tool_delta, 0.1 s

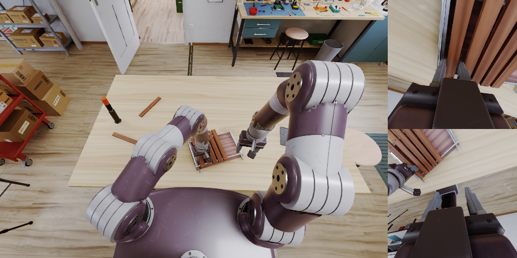R 234 670 329, 0 100 0, 99 0 -16, 60. L 38 909 403, -1 100 -1, 96 1 29, 31. Base. Camera 1723, 0 83 55, 100 0 0

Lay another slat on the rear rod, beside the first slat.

R500500500 L502498488500500511500
